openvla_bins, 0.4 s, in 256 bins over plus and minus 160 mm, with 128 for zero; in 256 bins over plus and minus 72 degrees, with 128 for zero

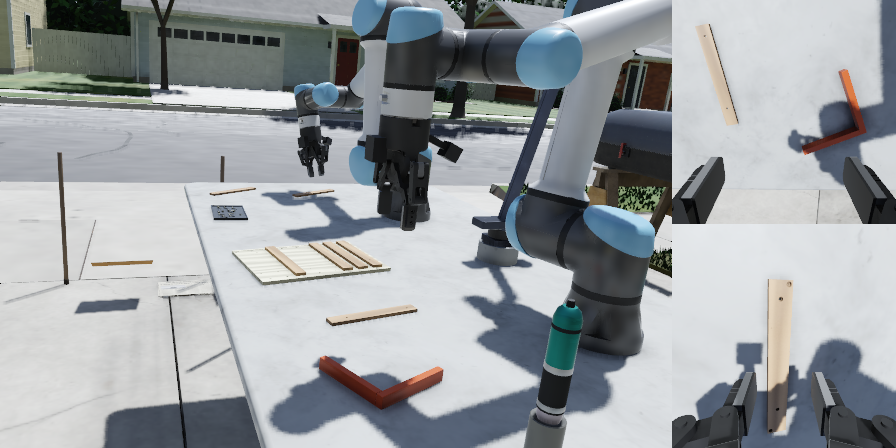R -72 -191 2044, 14 99 8, 74 -5 -67, 42. L 92 -15 887, -7 96 27, 31 28 -91, 85. Camera 443, 7 -96 -26

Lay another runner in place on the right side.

147 150 142 144 128 145 125 128 128 128 128 128 128 255
